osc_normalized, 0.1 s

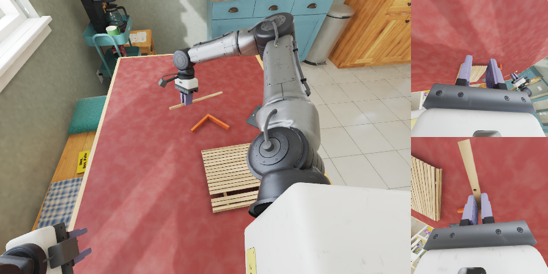R 298 -646 140, 0 34 -94, 73 -65 -23, 11. L 430 -84 257, -1 -37 -93, 45 -83 33, 30. Base. Head -85 54. Camera 166 -73 677, 5 -59 -81, -100 -9 0

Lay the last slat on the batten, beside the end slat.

[0.061, 0.135, 0.045, 0.070, -0.024, 0.029, 1.00, -0.044, 0.011, -0.016, -0.065, -0.049, -0.095, 0.37, 0.000, 0.000, 0.000, 0.000, 0.000]
